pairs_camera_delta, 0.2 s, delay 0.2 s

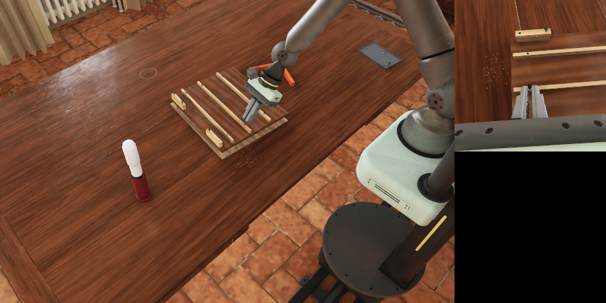R 67 -110 1231, -45 78 44, -60 -63 49, 5. Base. Camera 963, 0 -63 -77

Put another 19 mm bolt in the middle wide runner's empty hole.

position x=-1 y=+3 z=+4 grip=-5 | base forward=+0 left=+0 turn_left=+0.0
